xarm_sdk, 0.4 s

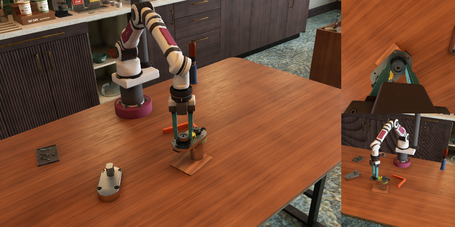R 482 -98 136, 0 0 -100, -64 -77 0, 36. Camera 1208 -676 737, -70 52 -49, 61 79 -5
arm.set_servo_cartesian([482.1, -98.1, 136.2, -180.0, 0.3, -39.8])
arm.set_gripper_position(379)

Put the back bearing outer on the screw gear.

arm.set_servo_cartesian([481.6, -97.3, 133.0, -179.9, 0.3, -39.8])
arm.set_gripper_position(273)
